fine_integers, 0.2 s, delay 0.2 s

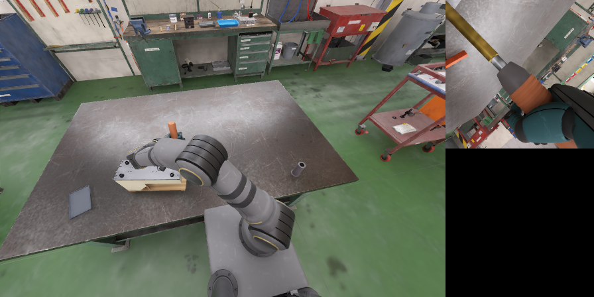R 471 216 1045, 20 -96 -19, 94 24 -24, 0, tips 30 55 86, 17 30 60, 5 29 59. Base. Camera 12 146 1549, 58 -12 -80, -20 -98 0
47111,21572,104540,10185,16261,-11452,0,3047,5490,8568,1661,2992,5976,488,2906,5894,0,0,0

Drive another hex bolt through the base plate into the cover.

47073,21600,104497,10211,16304,-11428,0,2844,5815,8370,1760,3875,4666,388,3906,4694,-2,-1,0
